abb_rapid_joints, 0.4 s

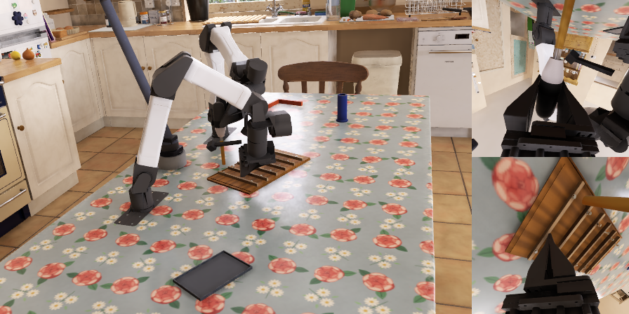R joints 29 20 105 55 68 2, 292 -94 791, -17 33 -93, -43 82 37, 0. L joints 45 -1 124 -6 21 -27, 218 -71 942, -43 -89 -16, 90 -44 3, 36. Camera 767 -1321 1389, -34 86 -38, 94 34 -7
T_ROB_R: MoveAbsJ [29.5,19.6,105.1,54.5,68.3,2.2], vmax, fine, tool0;
T_ROB_R: g_MoveTo 0.0;
T_ROB_L: MoveAbsJ [44.8,-0.7,123.7,-6.4,20.8,-26.7], vmax, fine, tool0;
T_ROB_L: g_MoveTo 36.2;

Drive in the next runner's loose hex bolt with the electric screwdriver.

T_ROB_L: MoveAbsJ [42.4,-3.9,125.3,-5.6,21.3,-25.7], vmax, fine, tool0;
T_ROB_L: g_MoveTo 26.2;
